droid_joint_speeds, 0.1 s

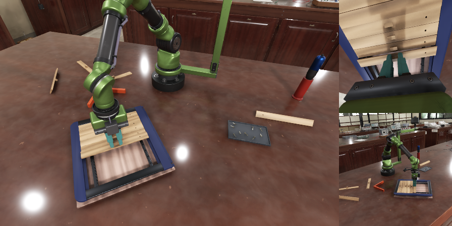R joints 20 40 23 92 -35 61 -49, 465 -36 50, -1 0 -100, -66 75 1, 17. Camera 785 231 508, -72 -20 -66, -29 96 2

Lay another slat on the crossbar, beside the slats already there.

[0.15, 0.05, 0.11, -0.02, 0.14, 0.01, -0.16, 1.00]
